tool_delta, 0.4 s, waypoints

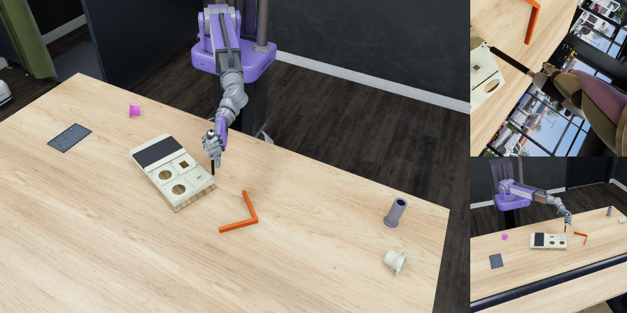R -110 823 837, -87 27 -41, 46 14 -88, 0, tips 65 96 79, 21 44 85, 5 35 81, -11 33 77, -28 41 74. Base. Camera 1021, 1 71 71, 100 -1 0

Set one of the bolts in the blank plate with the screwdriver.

R500498502500500500500t499499502i500498495m500500495r500500495l500500499 B500500500
